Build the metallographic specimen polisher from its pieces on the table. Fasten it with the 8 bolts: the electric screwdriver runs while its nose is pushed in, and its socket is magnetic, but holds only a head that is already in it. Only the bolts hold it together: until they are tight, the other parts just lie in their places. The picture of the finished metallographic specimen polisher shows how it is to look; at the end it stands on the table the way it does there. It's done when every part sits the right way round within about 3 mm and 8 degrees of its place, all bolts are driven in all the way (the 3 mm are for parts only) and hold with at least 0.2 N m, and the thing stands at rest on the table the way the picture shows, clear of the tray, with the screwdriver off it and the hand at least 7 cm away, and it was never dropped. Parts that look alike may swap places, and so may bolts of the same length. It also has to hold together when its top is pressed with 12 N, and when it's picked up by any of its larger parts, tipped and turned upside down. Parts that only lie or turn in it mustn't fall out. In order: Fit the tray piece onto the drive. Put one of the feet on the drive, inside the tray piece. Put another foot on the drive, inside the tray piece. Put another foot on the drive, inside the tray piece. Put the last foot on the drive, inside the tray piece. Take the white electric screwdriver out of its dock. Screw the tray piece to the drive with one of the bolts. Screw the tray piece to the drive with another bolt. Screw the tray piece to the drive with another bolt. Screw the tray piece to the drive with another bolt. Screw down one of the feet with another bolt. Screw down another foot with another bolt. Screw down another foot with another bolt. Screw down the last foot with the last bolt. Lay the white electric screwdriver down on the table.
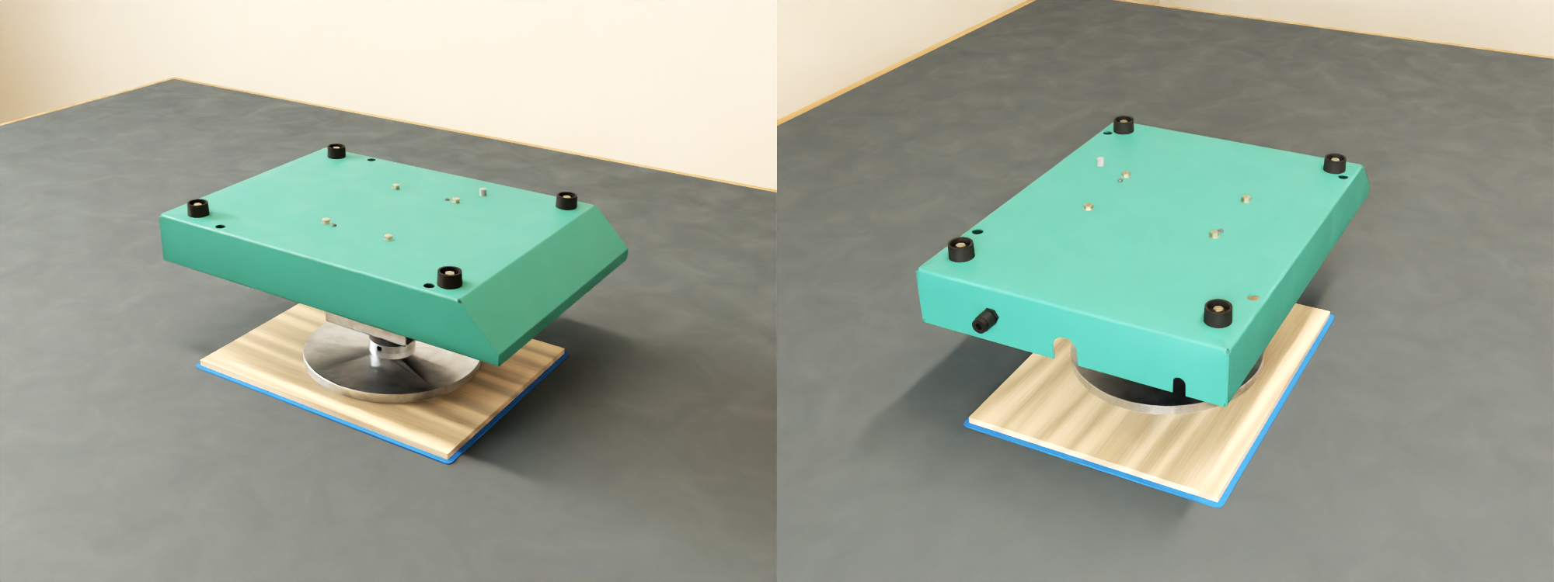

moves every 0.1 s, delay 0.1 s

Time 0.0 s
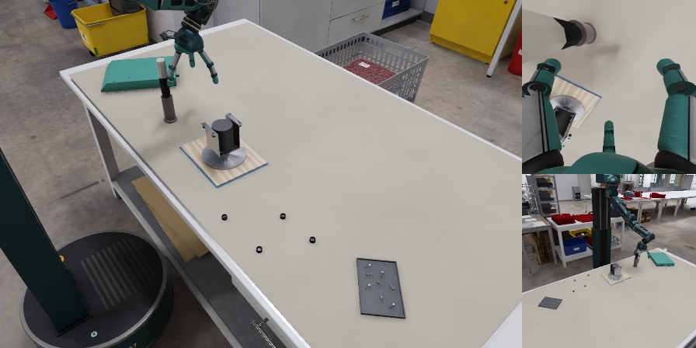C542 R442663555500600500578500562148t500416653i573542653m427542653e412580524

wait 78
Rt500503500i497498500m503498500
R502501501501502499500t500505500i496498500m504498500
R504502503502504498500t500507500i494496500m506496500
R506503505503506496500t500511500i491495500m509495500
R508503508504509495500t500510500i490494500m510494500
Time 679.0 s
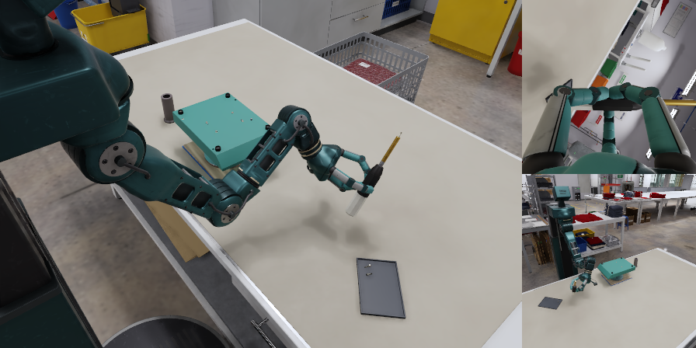C542 R565669431588529463524404484015t500492643i506504644m471516653e475668411

R490490508484492495500
R490489508484492495500
R489489508484492495500
R489488509484492495500t500506497
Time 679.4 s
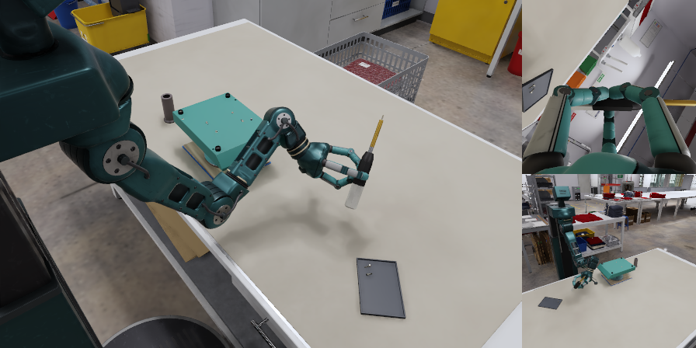C542 R561665435594513469517402510015t500492643i506504644m471516653e469670412

R491490507486494496500
R495494504493497498500
hold
Rt500505497m540477474
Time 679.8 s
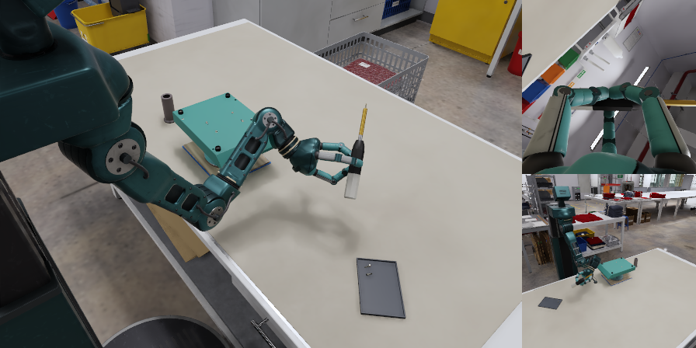C542 R558660438597503477510405529015t500492643i506504644m471516653e465672412

hold
R500500500500500499500
hold
Rt500506497
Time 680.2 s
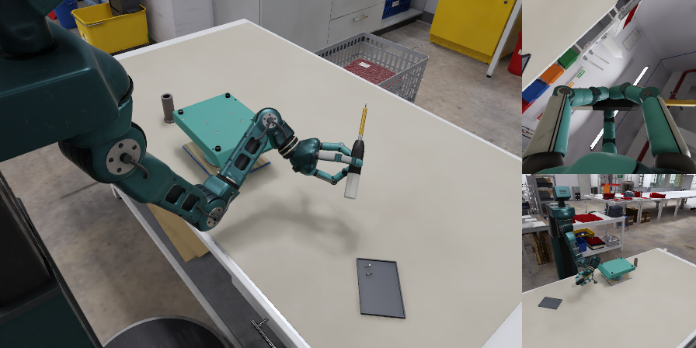C542 R558661438597502477509405529015t500492643i506504644m471516653e465672412

Ri485491488m541476473
hold
R496495502494497499500
R491490506487494497500i486492489
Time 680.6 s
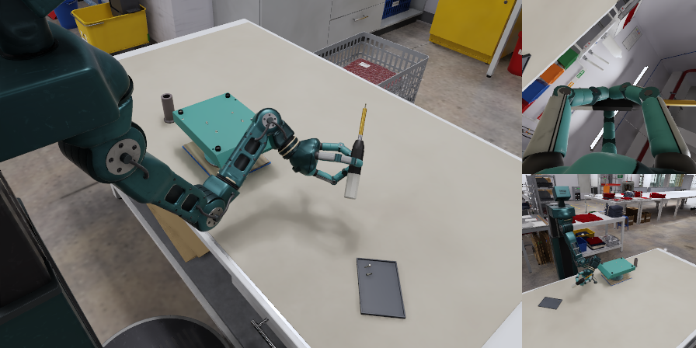C542 R558660438597502477509405530015t500492643i506504644m471516653e465672412

R487488509484493495500m540477474
R487487509484493495500t500505497
R488487509483493495500
R488487509483493495500
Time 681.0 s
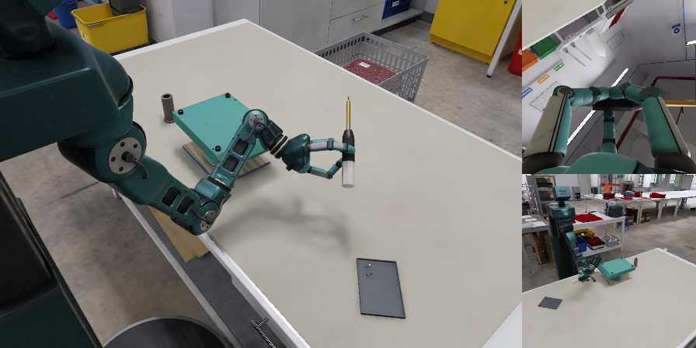C542 R553655442599492489499415552015t500492643i506504644m471516653e461674410

R488488510483494496500t500506497
R488487510483494495500i485492488m541476473
R488487510483494495500
R488487510483494495500
